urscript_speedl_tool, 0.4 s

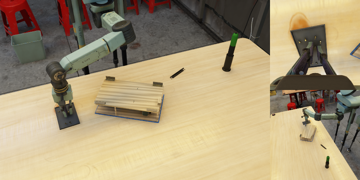R -351 933 858, 0 100 0, 98 0 21, 11. Base. Camera 1713, -2 68 73, 100 3 0

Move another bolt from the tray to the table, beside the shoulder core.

speedl(in_tool([0.000, 0.000, 0.000, 0.00, 0.00, 0.00]), a=5)
rq_move(254)
set_base([0.000, 0.000, 0.000])
